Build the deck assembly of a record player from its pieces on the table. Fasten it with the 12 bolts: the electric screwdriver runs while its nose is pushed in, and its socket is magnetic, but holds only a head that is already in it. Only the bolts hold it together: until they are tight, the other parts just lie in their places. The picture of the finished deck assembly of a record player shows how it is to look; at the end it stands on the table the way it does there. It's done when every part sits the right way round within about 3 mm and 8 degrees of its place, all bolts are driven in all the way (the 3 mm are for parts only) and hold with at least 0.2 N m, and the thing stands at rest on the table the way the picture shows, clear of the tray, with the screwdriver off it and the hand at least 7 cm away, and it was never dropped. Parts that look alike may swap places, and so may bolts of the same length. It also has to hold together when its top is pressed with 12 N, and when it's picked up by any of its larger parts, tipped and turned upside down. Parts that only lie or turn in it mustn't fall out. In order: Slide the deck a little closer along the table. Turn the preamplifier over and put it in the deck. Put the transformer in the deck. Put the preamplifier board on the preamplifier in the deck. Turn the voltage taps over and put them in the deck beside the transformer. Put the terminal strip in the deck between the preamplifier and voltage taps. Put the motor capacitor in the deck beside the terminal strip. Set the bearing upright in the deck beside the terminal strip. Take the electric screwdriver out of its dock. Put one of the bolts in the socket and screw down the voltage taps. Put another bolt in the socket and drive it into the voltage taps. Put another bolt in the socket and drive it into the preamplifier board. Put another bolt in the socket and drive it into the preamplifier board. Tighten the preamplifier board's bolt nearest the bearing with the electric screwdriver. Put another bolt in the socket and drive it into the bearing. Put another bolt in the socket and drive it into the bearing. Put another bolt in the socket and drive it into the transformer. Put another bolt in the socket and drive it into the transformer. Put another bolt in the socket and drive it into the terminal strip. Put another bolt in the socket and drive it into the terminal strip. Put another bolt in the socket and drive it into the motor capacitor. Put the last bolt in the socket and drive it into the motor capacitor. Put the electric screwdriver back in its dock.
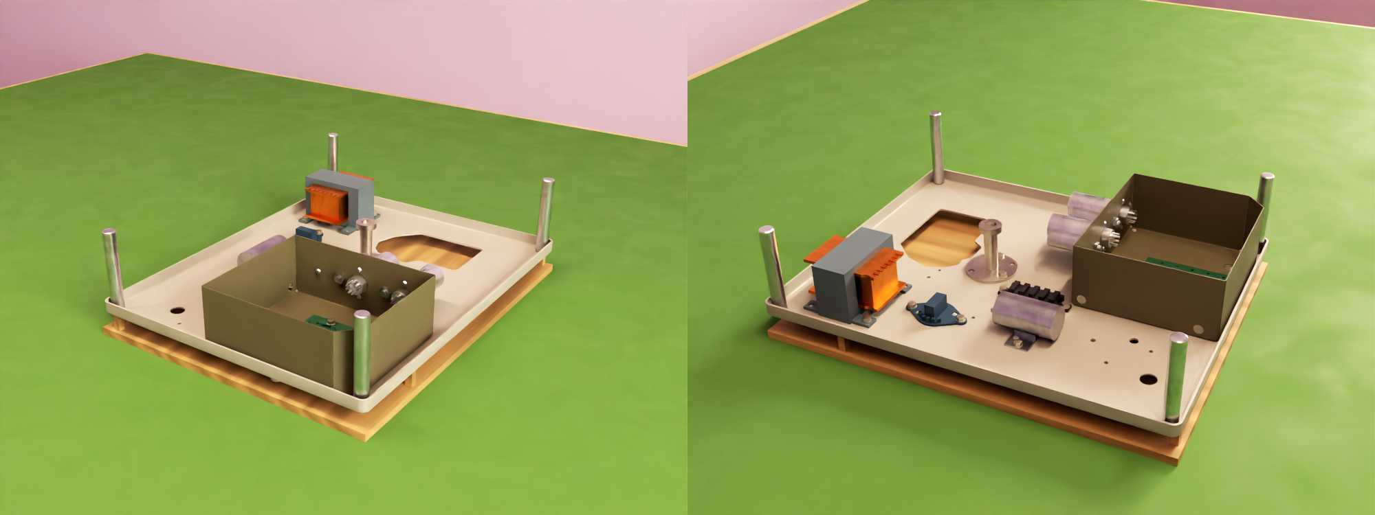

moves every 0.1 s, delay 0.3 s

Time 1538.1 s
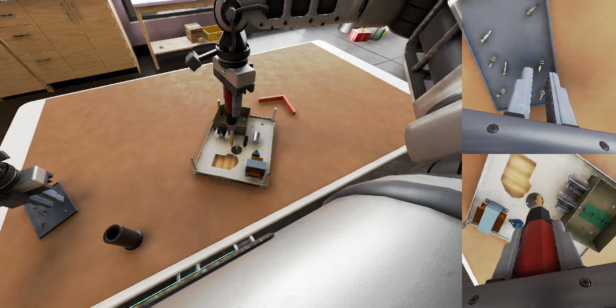C554 R505574340499600499451500587031e575513326 L376615291500600500589500545016e379541221 E475554

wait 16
L500500500500500500495
R501500500 L500503500500501500500
R502502500 L500507500500502500494
R503504499 L501510499
R503505498e502499500 L501509499
R502503499 L500507500
R500501499 L499506500
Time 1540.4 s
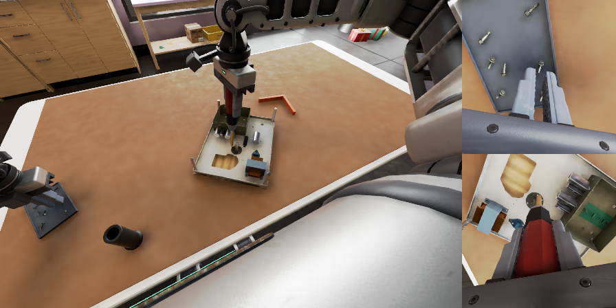C554 R505575340499600499451500587031e576513326 L376618291500600500590500544010e379542222 E475554

R499501500 L500505500
R499501499 L500502500500500500490
R500503499
R500504500
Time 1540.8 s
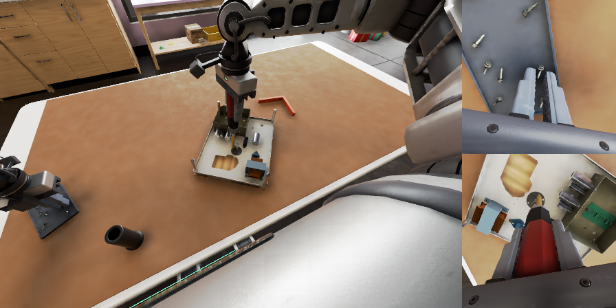C554 R506578340499600499451500587031e576514326 L376622291500600500590500544010e379544223 E475554

R500503500
hold
hold
hold
